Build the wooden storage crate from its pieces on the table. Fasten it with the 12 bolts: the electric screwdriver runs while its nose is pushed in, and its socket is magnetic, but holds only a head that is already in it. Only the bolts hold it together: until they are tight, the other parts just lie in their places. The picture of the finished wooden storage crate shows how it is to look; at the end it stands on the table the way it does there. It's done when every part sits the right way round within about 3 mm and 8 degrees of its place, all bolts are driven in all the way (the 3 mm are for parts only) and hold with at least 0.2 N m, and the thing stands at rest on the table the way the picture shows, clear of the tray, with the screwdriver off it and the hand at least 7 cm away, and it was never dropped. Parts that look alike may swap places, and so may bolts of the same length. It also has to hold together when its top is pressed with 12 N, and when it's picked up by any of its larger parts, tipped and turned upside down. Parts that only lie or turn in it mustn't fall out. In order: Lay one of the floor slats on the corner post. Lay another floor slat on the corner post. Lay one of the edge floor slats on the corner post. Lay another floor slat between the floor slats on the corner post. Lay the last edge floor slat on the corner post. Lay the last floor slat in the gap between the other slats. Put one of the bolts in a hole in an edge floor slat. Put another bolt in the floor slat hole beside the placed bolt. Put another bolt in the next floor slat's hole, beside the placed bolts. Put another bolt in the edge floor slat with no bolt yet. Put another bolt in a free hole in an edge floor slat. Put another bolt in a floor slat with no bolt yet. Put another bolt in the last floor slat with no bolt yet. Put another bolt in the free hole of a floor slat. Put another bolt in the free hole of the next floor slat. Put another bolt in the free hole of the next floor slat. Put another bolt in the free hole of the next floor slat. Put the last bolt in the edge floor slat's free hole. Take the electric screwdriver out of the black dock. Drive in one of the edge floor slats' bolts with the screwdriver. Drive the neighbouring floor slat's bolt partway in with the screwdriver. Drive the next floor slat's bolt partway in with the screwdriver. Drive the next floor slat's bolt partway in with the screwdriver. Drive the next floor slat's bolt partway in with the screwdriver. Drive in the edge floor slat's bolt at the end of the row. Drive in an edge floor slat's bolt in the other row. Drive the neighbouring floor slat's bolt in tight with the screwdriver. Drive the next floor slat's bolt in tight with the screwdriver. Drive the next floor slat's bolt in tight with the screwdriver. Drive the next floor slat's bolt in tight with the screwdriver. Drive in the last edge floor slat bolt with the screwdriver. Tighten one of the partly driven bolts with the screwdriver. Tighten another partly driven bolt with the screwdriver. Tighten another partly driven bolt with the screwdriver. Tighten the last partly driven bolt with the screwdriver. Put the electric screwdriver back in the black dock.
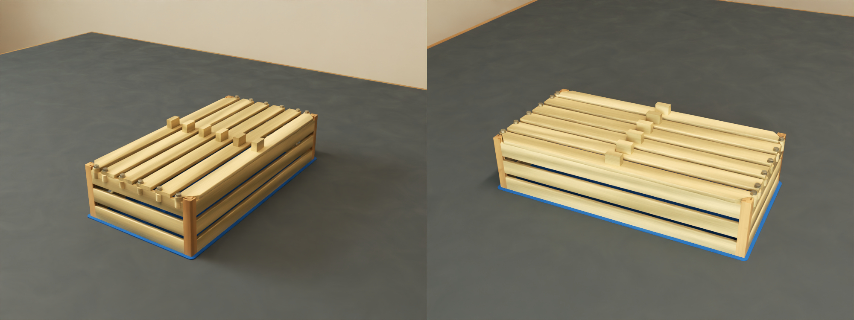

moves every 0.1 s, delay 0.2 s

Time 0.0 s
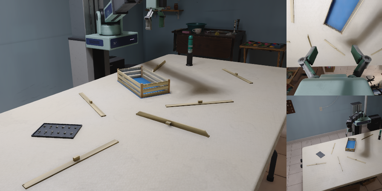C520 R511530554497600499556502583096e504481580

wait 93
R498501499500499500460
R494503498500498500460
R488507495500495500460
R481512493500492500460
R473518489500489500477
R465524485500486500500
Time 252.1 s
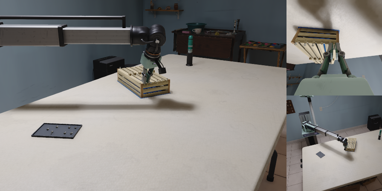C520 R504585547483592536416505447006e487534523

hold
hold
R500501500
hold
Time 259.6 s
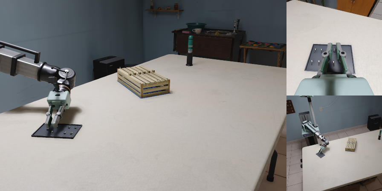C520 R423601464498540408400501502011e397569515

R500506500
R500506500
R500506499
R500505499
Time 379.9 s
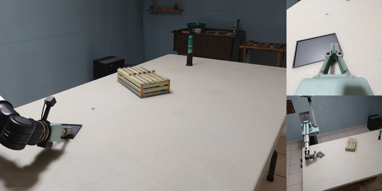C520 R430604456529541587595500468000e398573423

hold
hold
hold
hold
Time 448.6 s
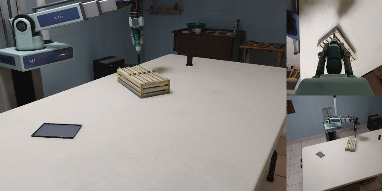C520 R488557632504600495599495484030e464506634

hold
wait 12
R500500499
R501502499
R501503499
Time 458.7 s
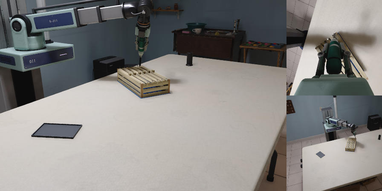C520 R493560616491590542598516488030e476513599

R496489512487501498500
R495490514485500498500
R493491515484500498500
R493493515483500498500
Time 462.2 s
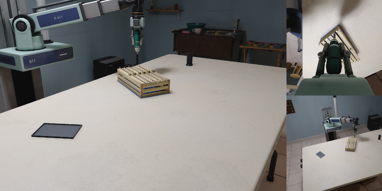C520 R487556630496600496599503484030e467506632

R500504500
R500503499
R500504499
hold
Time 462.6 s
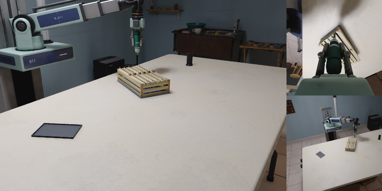C520 R487558630497600496599503484030e467507632

R500502499
R500500500
R500499500
R499498500
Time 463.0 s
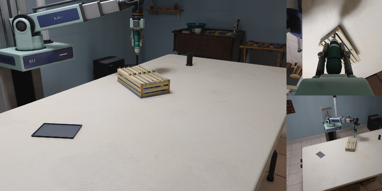C520 R487558630497600495599502484030e467508632

hold
hold
hold
hold
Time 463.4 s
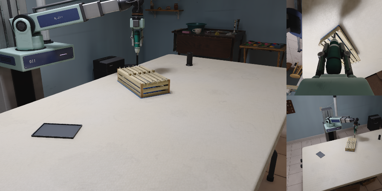C520 R487558630496600496599503484030e467507632

hold
hold
R500500499501500500500
R500500496503500500500
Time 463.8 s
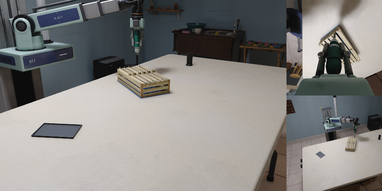C520 R487558630496600496599503484030e467507632

R499500494505500499500
R499501493507500499500
R499502494
R500503497
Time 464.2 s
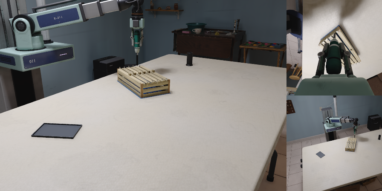C520 R487557628497600501599503484030e466507628

R500504499501500500500
R500504500
R500505500
hold
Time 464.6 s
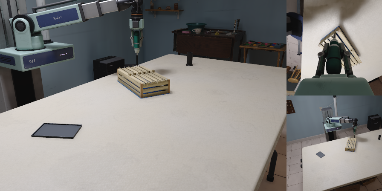C520 R487558627497600503599503485030e466507626

hold
R501504500
hold
hold
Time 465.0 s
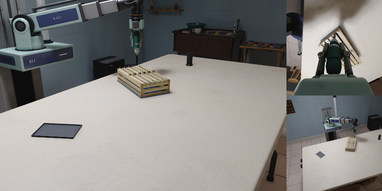C520 R487558628497600504599503485030e466508626

R500504500
hold
R501505500
hold
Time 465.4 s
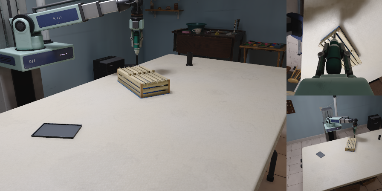C520 R487558628497600504599503485030e466508626

hold
hold
hold
R500505500
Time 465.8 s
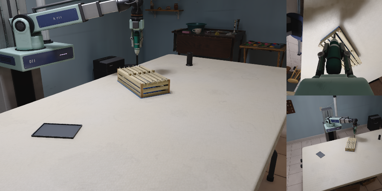C520 R487559628497600504599503485030e466508626

hold
R501505500
hold
hold
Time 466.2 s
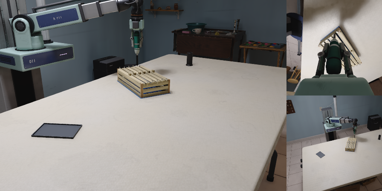C520 R487559628497600504599503485030e466508626

hold
hold
hold
hold
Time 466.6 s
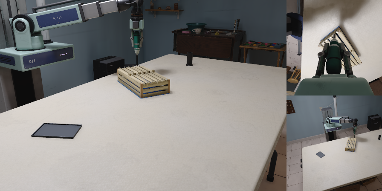C520 R487559628497600504599504485030e466508626

R501504500
R500501500
R501500500
hold
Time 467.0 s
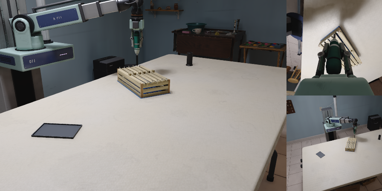C520 R487558628497600504599504485030e466508626

hold
hold
hold
hold
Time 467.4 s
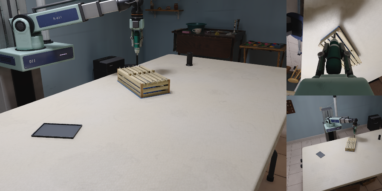C520 R487558628497600504599503485030e466507626

hold
R500503500
R500504500
hold
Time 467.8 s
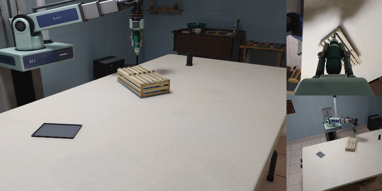C520 R487558628497600504599503485030e466507626

R502504501
hold
R503504502
hold
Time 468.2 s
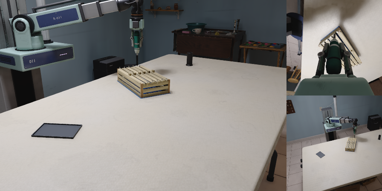C520 R487558628497600504599504485030e466508626

hold
hold
R500503500
hold
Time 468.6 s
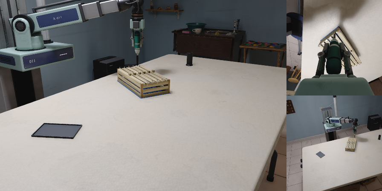C520 R487558628497600503599504485030e467508627

R499503499
hold
R499504500
R500505500
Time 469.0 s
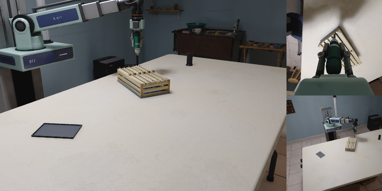C520 R487558628497600504599503485030e466508626

R500505500
hold
hold
R499503500
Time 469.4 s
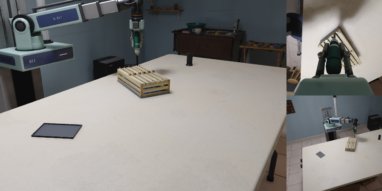C520 R487559628498600504599503485030e466508626

R499501500
R499500500
hold
hold
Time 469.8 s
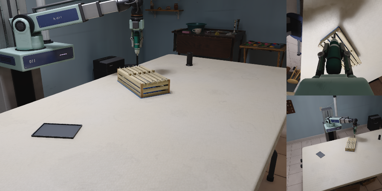C520 R487558628498600504599503485030e466508626

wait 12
R500502500
hold
hold
hold
hold
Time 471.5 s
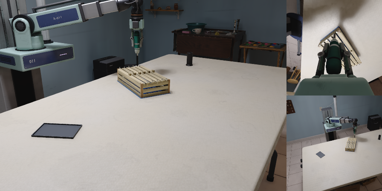C520 R487558628498600504599503485030e466508626

hold
hold
hold
hold
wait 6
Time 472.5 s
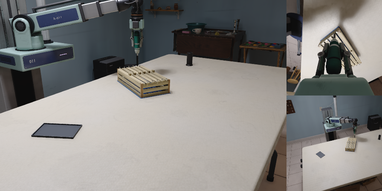C520 R487558628498600504599503485030e466508626

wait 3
R499502499501500499500
R494502494505500494500
R488502489510500489500
R484504485514500484500
R482506484515500482500
R481507484515500481500
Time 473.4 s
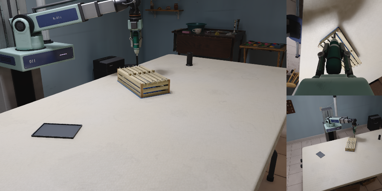C520 R484559625506599511599496485030e457509619

R482507485514500482500
R487505489510500487500
R493502494
R501496501499501501500
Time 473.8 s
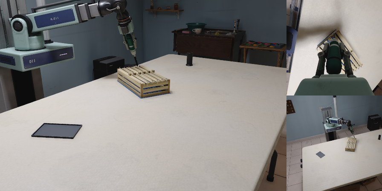C520 R478562620527592529596478482030e439514608

R505490505494501506500
R507487507492500509500
R506488507491499510500
R504489506490499511500
